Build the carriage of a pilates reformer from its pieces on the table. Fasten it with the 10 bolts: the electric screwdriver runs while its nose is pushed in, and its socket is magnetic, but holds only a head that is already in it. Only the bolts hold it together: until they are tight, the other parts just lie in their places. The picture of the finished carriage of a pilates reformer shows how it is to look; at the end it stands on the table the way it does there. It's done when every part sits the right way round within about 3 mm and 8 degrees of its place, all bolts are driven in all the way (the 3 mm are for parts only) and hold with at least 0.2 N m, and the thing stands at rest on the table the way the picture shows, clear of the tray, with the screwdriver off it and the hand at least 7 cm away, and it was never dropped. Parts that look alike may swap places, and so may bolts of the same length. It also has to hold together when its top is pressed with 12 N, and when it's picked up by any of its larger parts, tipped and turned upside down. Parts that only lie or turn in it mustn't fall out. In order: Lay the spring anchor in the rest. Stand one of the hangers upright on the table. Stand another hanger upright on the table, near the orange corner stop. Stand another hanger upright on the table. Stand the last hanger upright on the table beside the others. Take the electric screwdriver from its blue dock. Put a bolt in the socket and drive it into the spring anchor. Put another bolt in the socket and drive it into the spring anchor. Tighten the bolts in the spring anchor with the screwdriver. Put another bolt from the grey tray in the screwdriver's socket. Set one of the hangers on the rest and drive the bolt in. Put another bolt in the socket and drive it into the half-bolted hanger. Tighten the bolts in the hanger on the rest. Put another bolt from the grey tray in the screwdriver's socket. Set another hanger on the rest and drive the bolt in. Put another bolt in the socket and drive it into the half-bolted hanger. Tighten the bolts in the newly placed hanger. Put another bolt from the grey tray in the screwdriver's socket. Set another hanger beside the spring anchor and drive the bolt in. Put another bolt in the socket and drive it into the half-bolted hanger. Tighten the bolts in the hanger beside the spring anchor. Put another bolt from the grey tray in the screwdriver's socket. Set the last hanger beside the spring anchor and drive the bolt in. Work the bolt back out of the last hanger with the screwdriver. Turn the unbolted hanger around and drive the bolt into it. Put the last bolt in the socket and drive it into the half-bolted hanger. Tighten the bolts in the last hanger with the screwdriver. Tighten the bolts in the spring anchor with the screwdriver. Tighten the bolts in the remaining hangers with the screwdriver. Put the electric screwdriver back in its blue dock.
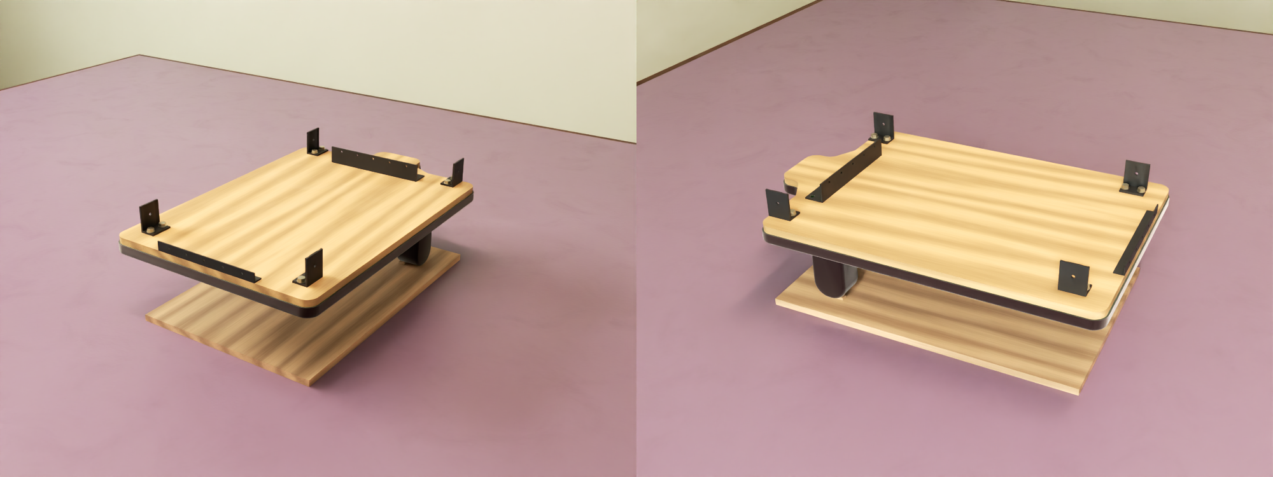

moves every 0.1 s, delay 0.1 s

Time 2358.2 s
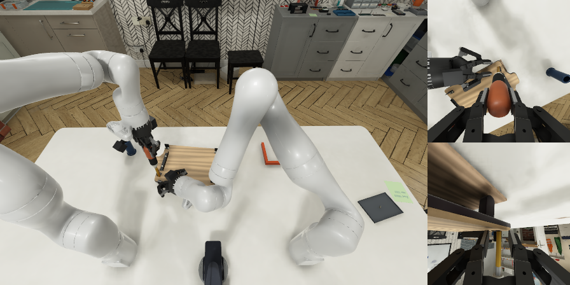C550 R451678347438559552436501423035e526566343 L445641354500600498418501557034e418528289

hold
hold
hold
hold
hold
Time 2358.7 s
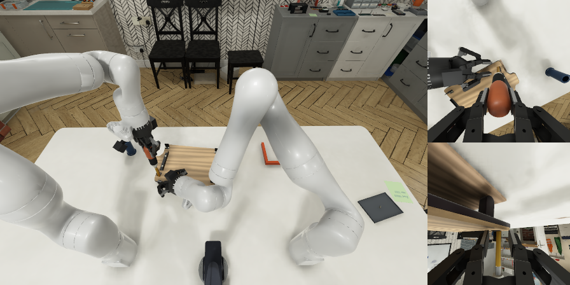C550 R451678347438559552436501423035e526566343 L445641354500600499417500556034e418528288

hold
hold
hold
hold
hold
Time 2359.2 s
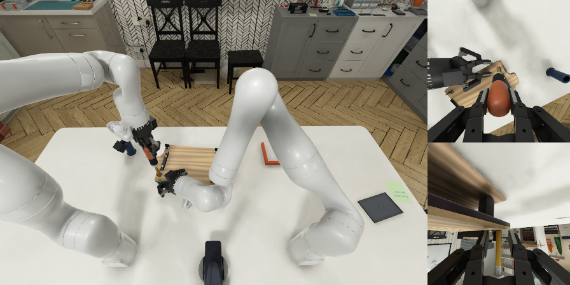C550 R451678347438559552436501423035e526566343 L445641354500600498418501557034e418528289

hold
hold
hold
hold
hold
